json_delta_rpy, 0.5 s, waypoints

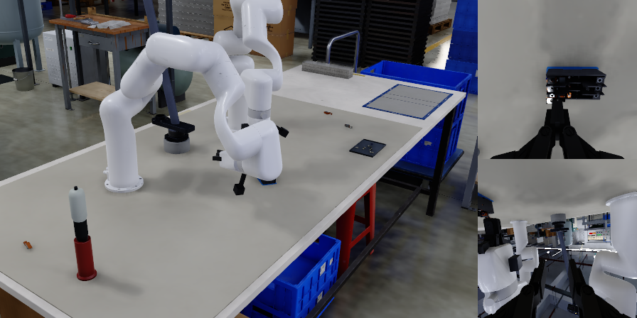R 395 -209 156, -84 46 -27, -50 -86 9, 33. L 373 -10 75, -2 -1 -100, 79 -61 -1, 0. Camera 1234 -1352 788, -52 75 -41, 82 58 2

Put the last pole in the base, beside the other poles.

{"right": {"position": {"x": 0.0, "y": 0.3, "z": 0.0}, "rotation": {"roll": 0.0, "pitch": -0.4, "yaw": 0.1}}, "left": {"position": {"x": -0.6, "y": -0.6, "z": -10.8}}}
